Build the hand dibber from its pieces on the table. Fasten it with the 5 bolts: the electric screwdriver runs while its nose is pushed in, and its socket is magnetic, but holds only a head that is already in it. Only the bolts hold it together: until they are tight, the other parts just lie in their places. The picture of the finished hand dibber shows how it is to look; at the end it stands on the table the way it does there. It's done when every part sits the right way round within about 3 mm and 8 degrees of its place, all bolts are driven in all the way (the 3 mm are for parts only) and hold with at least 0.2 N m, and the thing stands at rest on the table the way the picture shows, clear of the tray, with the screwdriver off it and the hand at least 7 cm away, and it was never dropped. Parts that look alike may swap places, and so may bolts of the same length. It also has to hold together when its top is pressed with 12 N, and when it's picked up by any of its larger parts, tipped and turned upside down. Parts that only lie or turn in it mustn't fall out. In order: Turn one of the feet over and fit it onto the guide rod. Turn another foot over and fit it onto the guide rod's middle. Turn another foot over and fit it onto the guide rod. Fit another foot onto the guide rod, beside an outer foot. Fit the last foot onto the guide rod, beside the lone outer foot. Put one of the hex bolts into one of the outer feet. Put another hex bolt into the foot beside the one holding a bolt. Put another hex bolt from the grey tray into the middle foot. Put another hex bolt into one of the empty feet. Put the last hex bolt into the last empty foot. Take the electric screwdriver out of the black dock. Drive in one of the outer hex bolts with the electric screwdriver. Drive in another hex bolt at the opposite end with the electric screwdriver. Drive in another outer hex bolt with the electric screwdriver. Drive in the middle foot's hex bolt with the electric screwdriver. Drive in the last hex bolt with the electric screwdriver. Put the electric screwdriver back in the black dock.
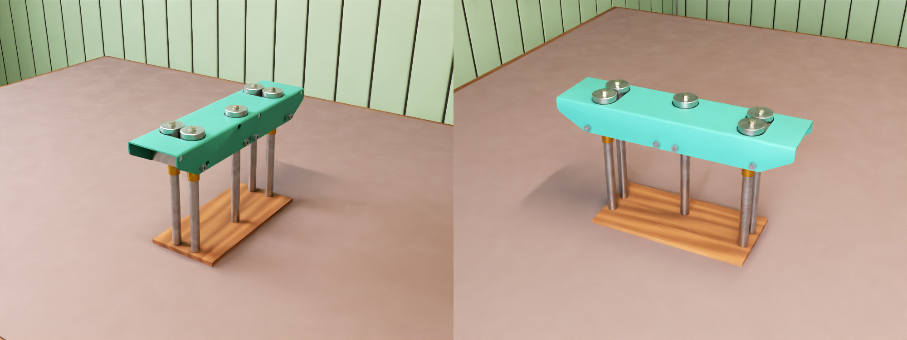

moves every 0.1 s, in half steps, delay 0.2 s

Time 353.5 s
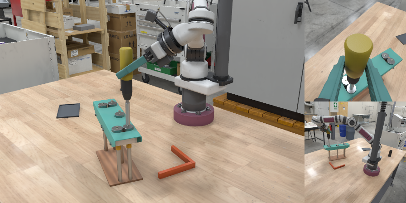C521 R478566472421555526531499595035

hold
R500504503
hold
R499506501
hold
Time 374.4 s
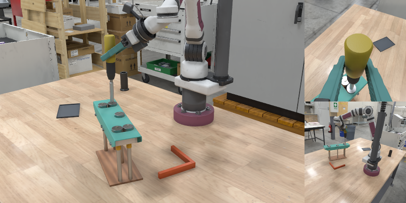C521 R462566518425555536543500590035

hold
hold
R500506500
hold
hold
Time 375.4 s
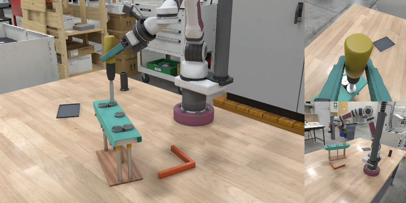C521 R462566518425555536543499590035

hold
hold
hold
hold
R500506500
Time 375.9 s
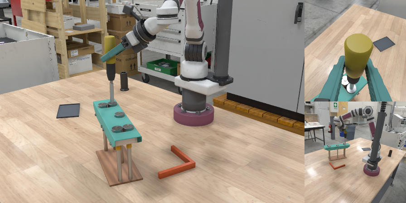C521 R462567518425555536543500590035

hold
hold
hold
hold
hold
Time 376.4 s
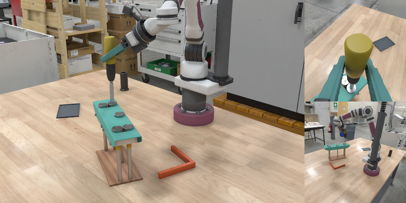C521 R462567518425555536543499590035

R501506501
hold
hold
hold
hold
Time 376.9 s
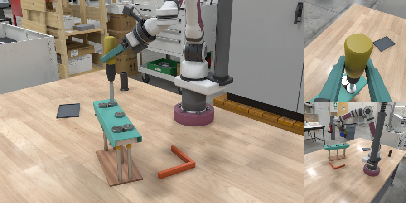C521 R462567518425555536543499590035

hold
hold
R500506500
hold
hold
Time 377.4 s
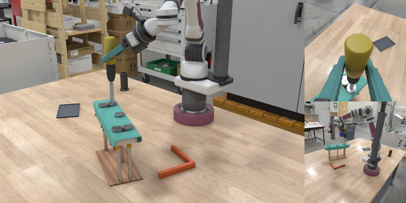C521 R462567518425555536543499590035

R501504501
hold
hold
R501506501
hold
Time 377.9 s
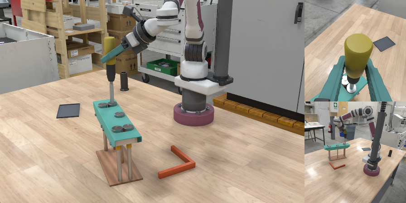C521 R462567518425555536543499590035

hold
hold
hold
hold
hold
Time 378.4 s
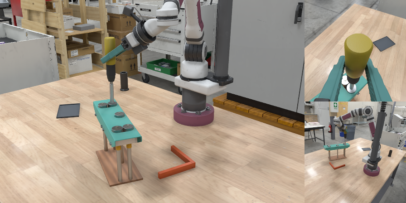C521 R462568518425555536543499590035

hold
hold
hold
hold
hold
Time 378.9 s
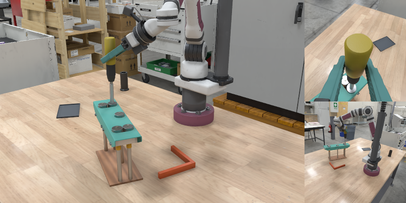C521 R462568518425555536543499590035

hold
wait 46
R500498500
R501486501
R501474510
R502460523501502499500
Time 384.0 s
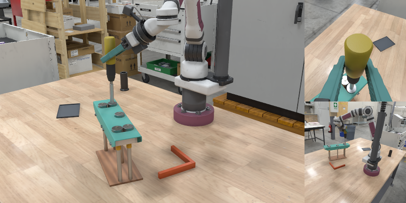C521 R462567518425555537543499590035

R501460545501508501500
R500472574501514501500
R501484595503516503500
R502490605503518503500
R502492608501520501500
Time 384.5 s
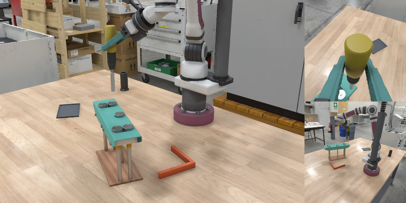C521 R462560527427555540547499588035

R502492608503520500500
R502494605503520500500
R500496603503518503500
R499498605503518503500
R498498606503518500500
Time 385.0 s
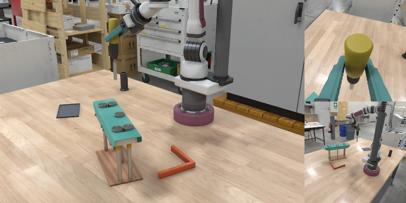C521 R462558557434554552561498579035

R499500608501520499500
R499500608501520501500
R500502606501518501500
R500504606503518500500
R502506605503518500500
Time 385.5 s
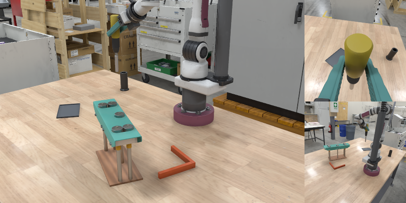C521 R462558582442553562572498569035

R503508606501518501500
R503508606500518500500
R500508603500518500500
R500506576500514500500
R501504537
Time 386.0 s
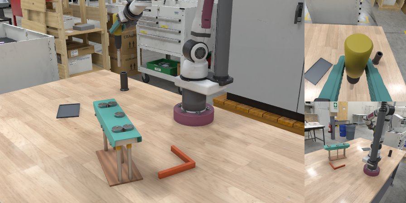C521 R462561610452554570582498558035

hold
hold
R500498500
hold
hold
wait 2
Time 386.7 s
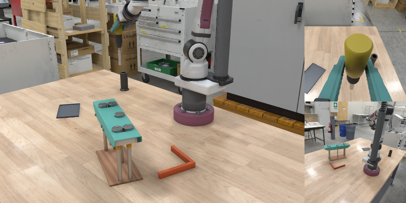C521 R462562620457554572585498553035

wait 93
R499500501
R488502508500502500500
R475506515500506500500
R458514531500512500500
R444520549499518501500
R449524569499520501500
R462524585499518501500
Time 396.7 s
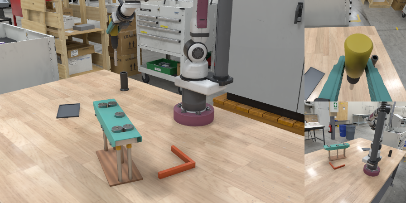C521 R456564625462555575588498547035

R481522594499516501500
R499520599500516500500
R516516600500514500500
R525512597500512500500
R532512596500510500500
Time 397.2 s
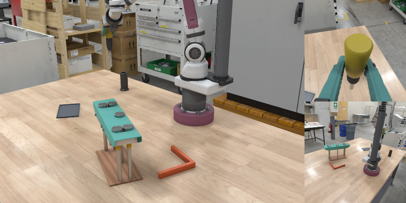C521 R449571648474556578595498532035

R533512597500510500500
R536510598501510501500
R536512595500510500500
R531526578500508500500
R522544556500506500500
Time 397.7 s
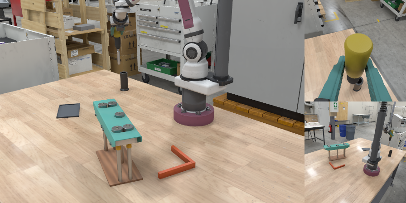C521 R458575673481557580597499524035

R512558527
R505562509
R501560501
R501558499
R500556497
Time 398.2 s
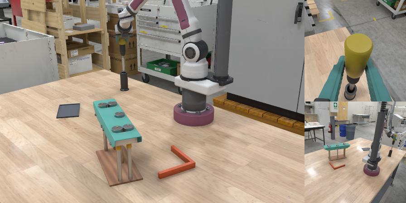C521 R461588683484557580598499521035

R500554497500500500500
R501554499
R501554499
R501546499
R501538499
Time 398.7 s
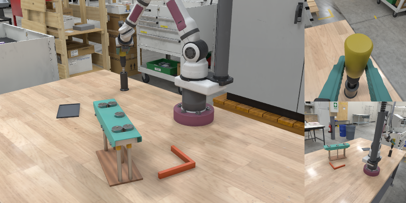C521 R461602683483557580598499521035

R501528499
R500520500
R500510500
hold
hold
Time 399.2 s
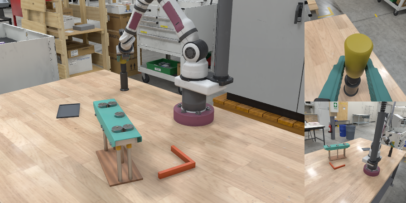C521 R461611683483557580598499521035

hold
hold
R500500500500500500527
hold
hold
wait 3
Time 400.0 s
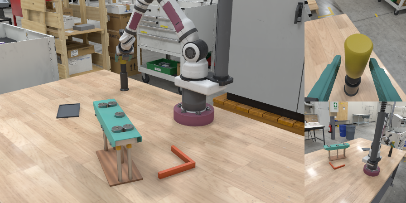C521 R461611683483557580598499521060

R503498497
R505490487
R505480473
R509468456
R510456447
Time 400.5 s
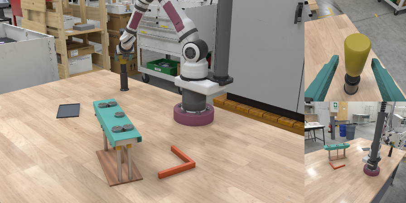C521 R462610682483557580598499521062

R512450445
R512454451
R508464462
R507476475
R503488489
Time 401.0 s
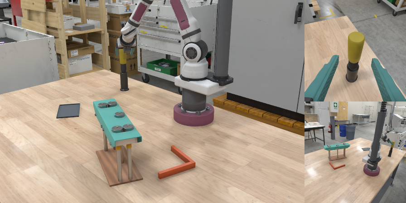C521 R465598668483557580598499521062

hold
hold
R500500500
hold
hold
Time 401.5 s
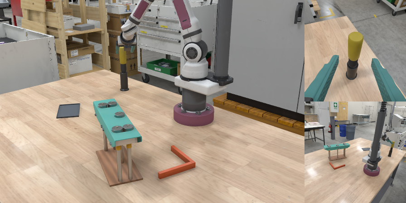C521 R465596666483557580598499521062

hold
hold
hold
hold
hold
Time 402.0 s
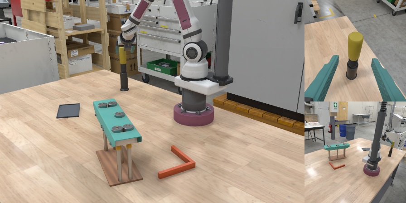C521 R465596666483557580598499521062

done
